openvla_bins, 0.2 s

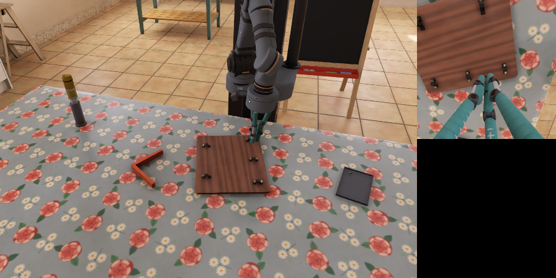R 166 -3 1160, -6 79 61, -51 -55 66, 9. Base. Camera 766, -1 -80 -60

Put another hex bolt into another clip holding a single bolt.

128 128 128 128 128 128 15 128 110 128
